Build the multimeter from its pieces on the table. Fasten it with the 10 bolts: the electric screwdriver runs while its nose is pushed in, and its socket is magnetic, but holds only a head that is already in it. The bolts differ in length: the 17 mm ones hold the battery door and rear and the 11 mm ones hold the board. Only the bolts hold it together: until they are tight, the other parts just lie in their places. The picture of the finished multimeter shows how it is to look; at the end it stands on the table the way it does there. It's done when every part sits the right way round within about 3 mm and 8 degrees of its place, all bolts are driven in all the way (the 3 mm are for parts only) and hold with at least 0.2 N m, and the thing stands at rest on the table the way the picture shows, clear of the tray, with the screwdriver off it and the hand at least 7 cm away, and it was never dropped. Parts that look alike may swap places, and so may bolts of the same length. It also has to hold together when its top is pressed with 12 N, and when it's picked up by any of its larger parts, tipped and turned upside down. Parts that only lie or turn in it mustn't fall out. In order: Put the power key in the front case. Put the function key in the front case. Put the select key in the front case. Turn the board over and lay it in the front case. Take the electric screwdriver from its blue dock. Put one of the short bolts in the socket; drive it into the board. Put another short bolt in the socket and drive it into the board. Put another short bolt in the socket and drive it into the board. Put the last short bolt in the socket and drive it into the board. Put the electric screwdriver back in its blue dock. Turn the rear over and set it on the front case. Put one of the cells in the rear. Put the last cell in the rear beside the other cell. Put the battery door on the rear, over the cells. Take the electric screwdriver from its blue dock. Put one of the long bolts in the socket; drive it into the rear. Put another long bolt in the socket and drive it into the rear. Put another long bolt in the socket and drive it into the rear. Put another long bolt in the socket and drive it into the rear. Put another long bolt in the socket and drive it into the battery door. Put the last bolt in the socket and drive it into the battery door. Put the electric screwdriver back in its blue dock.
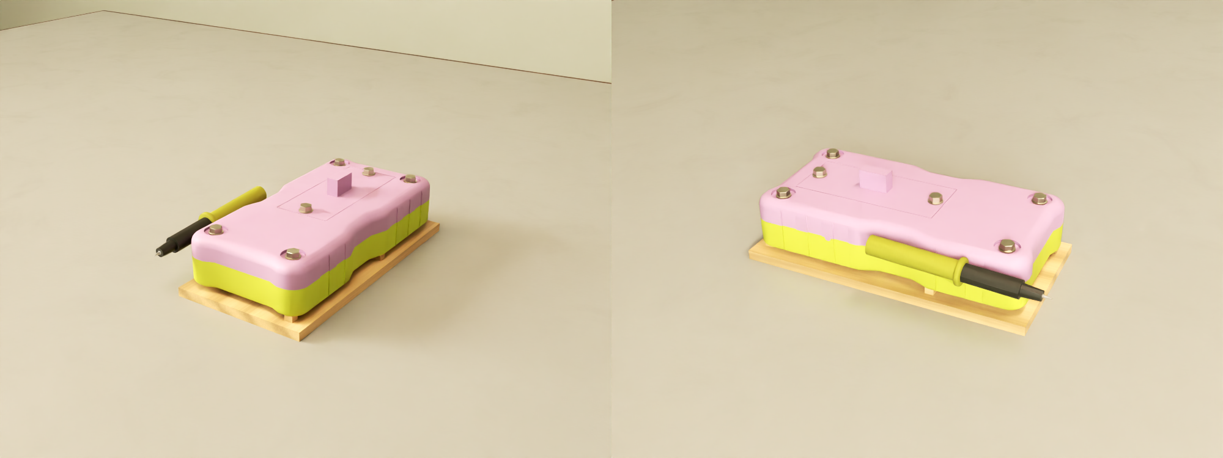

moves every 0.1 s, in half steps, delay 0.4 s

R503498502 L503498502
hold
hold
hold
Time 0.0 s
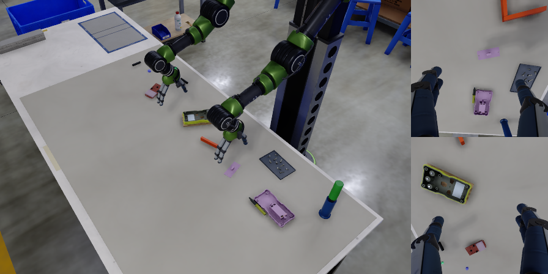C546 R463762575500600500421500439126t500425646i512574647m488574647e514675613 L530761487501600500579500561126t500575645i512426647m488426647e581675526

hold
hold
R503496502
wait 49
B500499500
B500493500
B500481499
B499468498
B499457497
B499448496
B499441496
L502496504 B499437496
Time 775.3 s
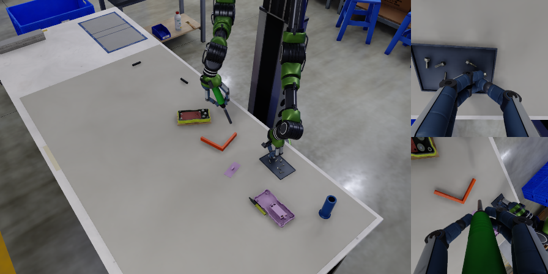C546 R520746545540590485592460505021t500481645i512518646m488520647e525690641 L582801515500600500446500584000t500501643i512499645m488499645e597702575

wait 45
Rt500513495i500494498m500487495 L500496503
Rt500522490i500487495m500479492 L499488504
Rt500530484i500481492m500473488 L498478506499498502500
Ri500481492 L486464512497494513500
L470454519495486529500
L451456533491478547500
L437462545490470561500
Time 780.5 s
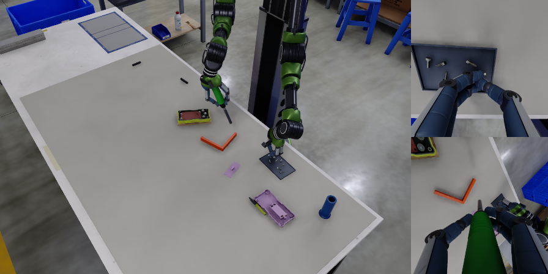C546 R520746545540590485592460505020t500481645i512517646m488520647e525690641 L582800515500600500446500584000t500501643i512499645m488499645e597702577

L428470553490466568500
L421474555489466570500
L418476555487464571500
Rm500473488 L417474557487464571500t500478485
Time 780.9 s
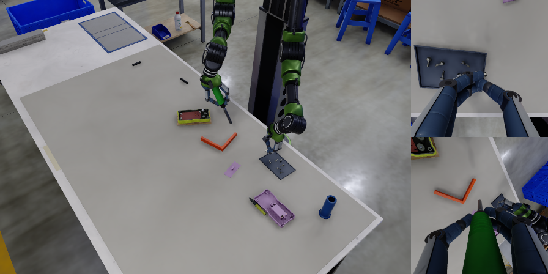C546 R520746545540590485592460505019t500482645i512517646m488520647e525690641 L575793519482598496440493579000t500501643i512499645m488499645e599705588

L416474556488464574500
L416474556488464574500
L418478553489464573500
L423480549488466567500
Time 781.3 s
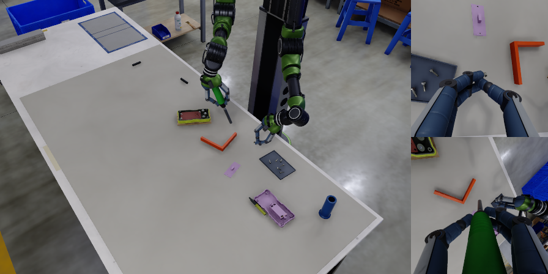C546 R520746545540590485592460505019t500482645i512517646m488520646e525690641 L561789528447583483432470567000t500500643i512499645m488499645e600707603

L439484539491472554500
L459488529494478541500
L479492517496488525500
hold
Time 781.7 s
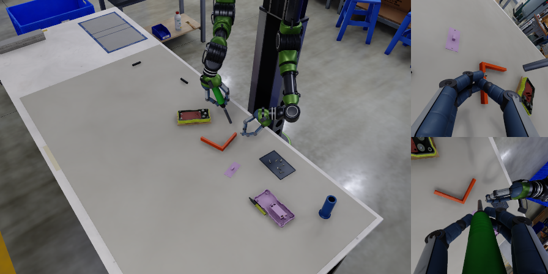C546 R520746545540590484592460505019t500482645i512517646m488520646e525690640 L545784536422552464438445556000t500500643i512499645m488499645e599707611

hold
hold
hold
hold
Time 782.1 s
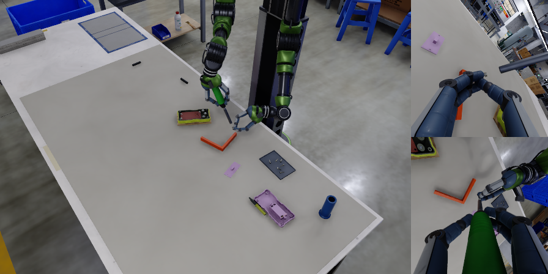C546 R520746545540590485592460505019t500482645i512517646m488520646e525690640 L538781541418532453445434551000t500500643i512499645m488499645e600707610

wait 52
Rt500529485
hold
hold
R502502504
R504510501
R507516501
R507518501
R506514502
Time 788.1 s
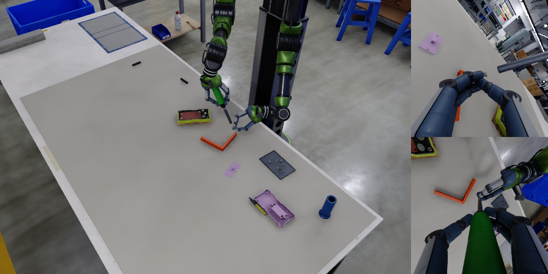C546 R520746545540590484592460505019t500482645i512517646m488520646e525690640 L538781541417531453446434551000t500500643i512499645m488499645e600707610

hold
hold
hold
hold
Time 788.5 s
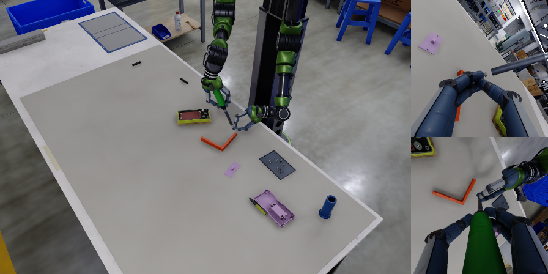C546 R521750545540590485592460505019t500482645i512517646m488520646e526689640 L538781541417531453446434551000t500500643i512499645m488499645e600707610

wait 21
R500500503
R500502503
R503504502
hold
hold
R502498504504514498500
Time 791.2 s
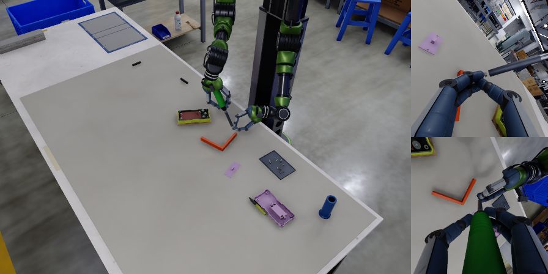C546 R521750545540590485592460505019t500482645i512517646m488520646e526689640 L538781541417531453446434551000t500500643i512499645m488499645e600707610

R501498506513534493500
R501498506523552490500
R499498504527560488500 L500498503
R500498503527560488500
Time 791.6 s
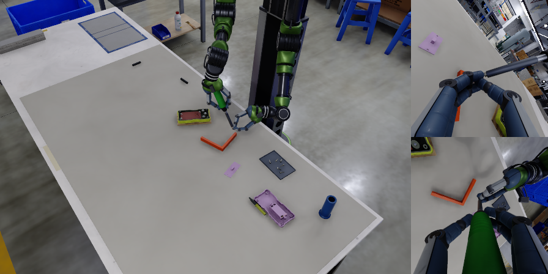C546 R522751545540590485592460505019t500482645i512517646m488520646e526689640 L538781541417531453446434551000t500500643i512499645m488499645e600707610

R500498503524556489500
R502498504512528494500
R502496504496490502500
R502496504483458509500
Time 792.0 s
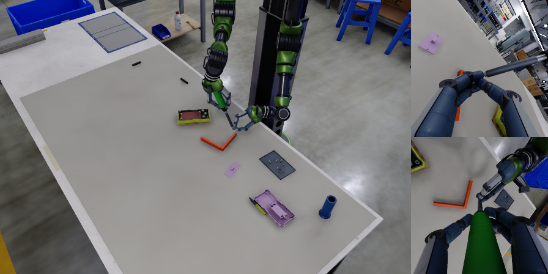C546 R522751545541590484586456473019t500482645i512517646m488520646e525684634 L538781541417532453446434551000t500500643i512499645m488499645e600707610

R499498504475442513500
R499498504473438515500
R499498502472436513500
R498498499473436512500
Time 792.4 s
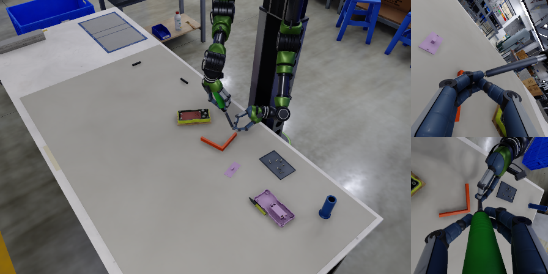C546 R522751545542589483580455460019t500482645i512516646m488520646e524684633 L538781541417532453446434551000t500500643i512499645m488499645e600707610

R498498499473438512500
R500496500475438513500
R502496501472438513500
R503496502473442512500
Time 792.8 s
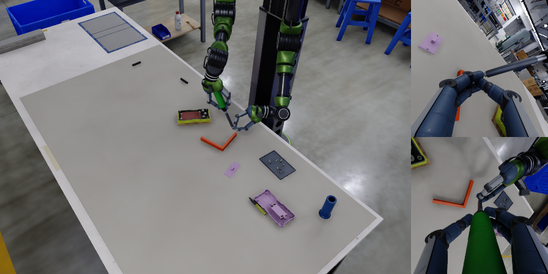C546 R522751545540590484591459500019t500482645i512516646m488520646e526689640 L538781541417531453446434551000t500500643i512499645m488499645e600707610

R502496504476446511500
R499496504488474506500
R499498504504512498500
R498498503517544491500
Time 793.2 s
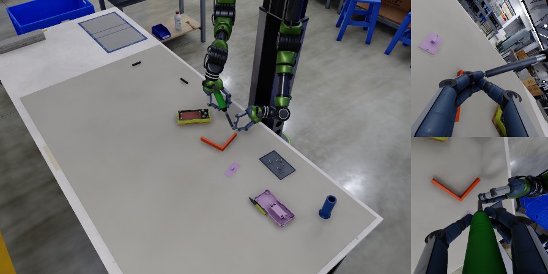C546 R522751544539591485586469540019t500482645i512516646m488520646e526693646 L538781541417531453446434551000t500500643i512499645m488499645e600707610

R499496502524558489500
R500496503527562488500
R502496504527560488500
R501498506522546492500
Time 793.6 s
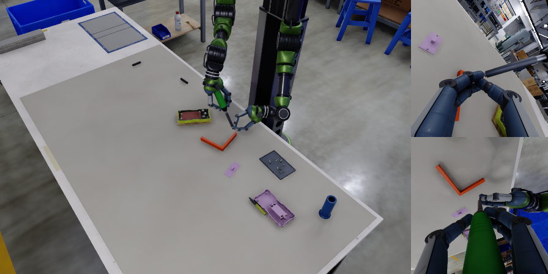C546 R522751545539591485582473550019t500482645i512516646m488520646e526694647 L538781541417531453446434551000t500500643i512499645m488499645e600707610

R501498506511526496500
R501498506504510498500
hold
R500498503
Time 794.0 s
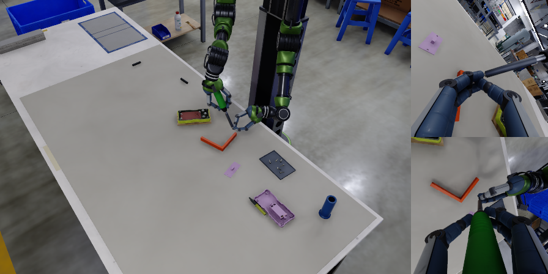C546 R522751544540590484591462513019t500482645i512516646m488520646e526690641 L538781541417531453446434551000t500500643i512499645m488499645e600707610

hold
hold
Rm500472487
hold
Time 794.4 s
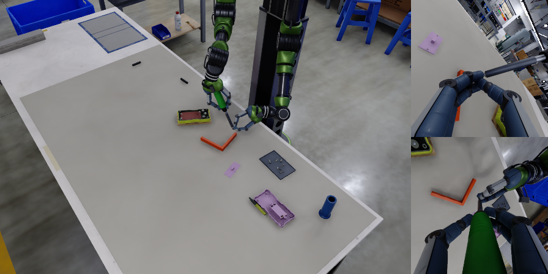C546 R522752545540590484592460505019t500482645i512516646m488520646e526689640 L538781541417531453446434551000t500500643i512499645m488499645e600707610

hold
hold
hold
L500498503
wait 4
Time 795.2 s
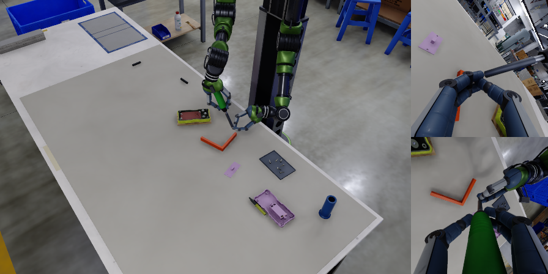C546 R522752545540590484591460505019t500482645i512516646m488519646e526689640 L538781541417531453446433551000t500500643i512499645m488499645e600707610

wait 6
Lt500483490i500513493m500513493
Lt500488494i500509496m500509496
Lt500492496i500506497m500506497
Lt500495498i500503499m500504498
Lt500498499i500501499m500503498
Li500501500m500503499
L502502504t500499500i500501500m500503499
L505504504
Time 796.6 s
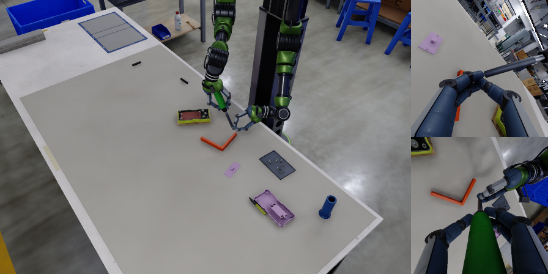C546 R522752545540590484591460505019t500482645i512516646m488519646e526689640 L538781541417531453446434551000t500501643i512499645m488497646e600707610

L505508504t500499500i500499500m500502499
L504508501t500499500
L504508501t500500499
L506510499t500500499
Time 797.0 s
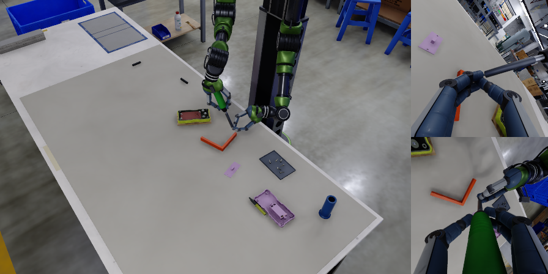C546 R522752545540590484592460505019t500482645i512516646m488519646e526689640 L538782541417531453446434551000t500502644i512498646m488496646e600707610

L504508501
L503504502t500498499i500501500m500503499
hold
hold
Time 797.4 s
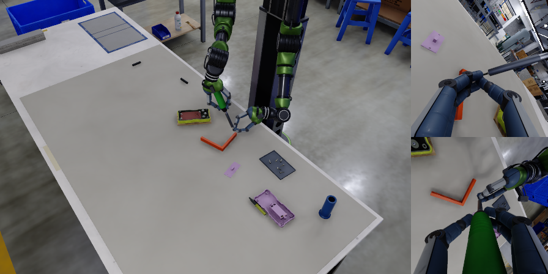C546 R522752545540590485592460505019t500482645i512516646m488519646e526689640 L539784541417531453446433551000t500502644i512498645m488496646e599707607

hold
Lt500498500
hold
Lt500499500m500502499
Li500499500
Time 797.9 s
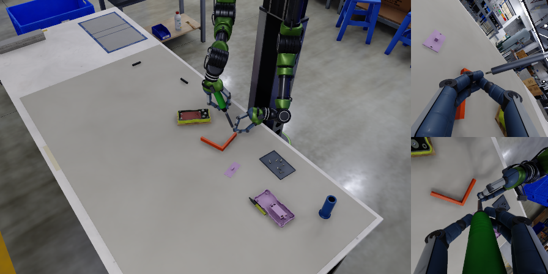C546 R522752545540590485592460505019t500482645i512516646m488519646e526689640 L539784541417531453446434551000t500502644i512498645m488496646e599707606

Lt500501500m500501500
Lt500499500
Lm500502499
Lt500499500m500502499
Lt500501500
hold
Lt500500499
Lt500499499
Lt500498499i500501500m500502499
Lm500503499
hold
hold
Lm500502499
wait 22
R499494504
R496490505
R491486508500500503500 L499498504
R485484516502502504500 L495498509501500498500
R473492535505502509500 L481500528505504494500t500501500i500499500m500501499
R462504559508504516500 L466504550510508487500t500504501i500495501m500497500
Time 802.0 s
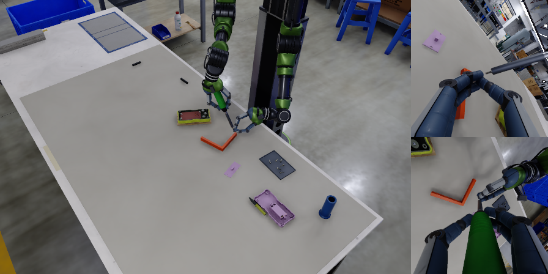C546 R522751545540590485592460505019t500482645i512516646m488519646e526689640 L539784541417531453446433551000t500503644i512498645m488496646e599707606

R450514577511506524500 L446504575516514482500t500508501i500493501m500494500
R442522590513508528500 L436506592520516478500i500493501m500494501
R437524593517508531500 L430504603523518477500t500505501
R434526593517508531500 L429506604524518476500
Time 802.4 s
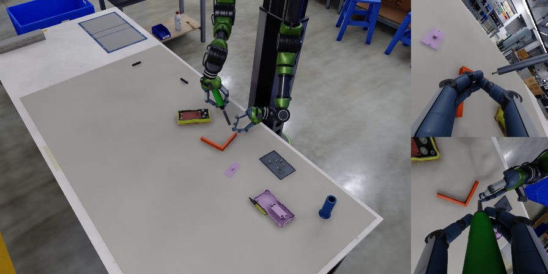C546 R518750549536592486593464503019t500482645i512516646m488519646e525692643 L536785544418535456444434551000t500504644i512497646m488496646e600707611

R437528587518508529500 L426506604524520476500
R441532581516508528500 L421508604524520476500
R453538567514506524500 L421506604524520476500
R463544550509504517500 L424504600523518477500
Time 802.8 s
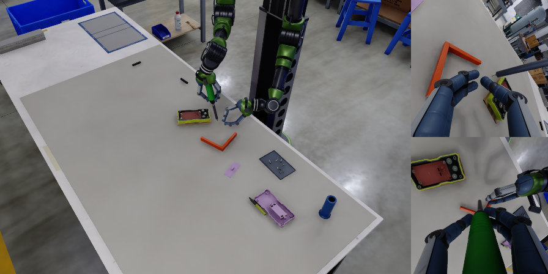C546 R507755565518598493598481496019t500482645i512516646m488519646e526697653 L525786561420552469440436548003t500511645i512490647m488490647e607706622

R477542530504502511500 L436502585518516481500
R488536516 L452502564514512485500
R496522505 L472500539
hold
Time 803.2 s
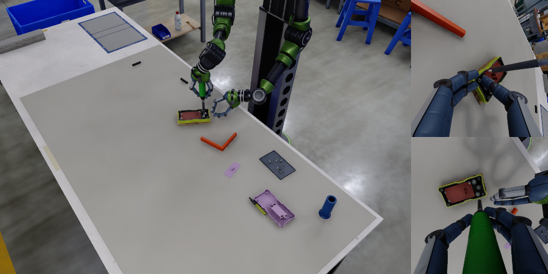C546 R497762577504600502600496491019t500482645i512516646m488519646e526700660 L512788578427567486436439546004t500511645i512490647m488490647e614705620

R502500501500500500500 L497498508
hold
hold
hold
